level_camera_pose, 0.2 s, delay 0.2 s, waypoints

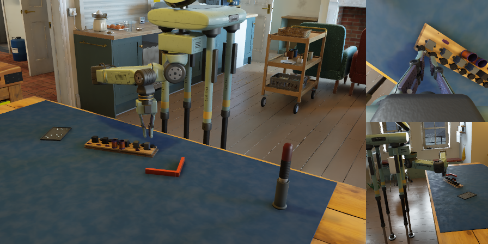R -138 628 1435, 4 100 -8, -97 2 -25, 12. Base. Camera 707, 1 37 93, 100 -2 0
R465657609504600492403502475012 B500500500

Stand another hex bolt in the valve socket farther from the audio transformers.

R438652619500600494404502528012
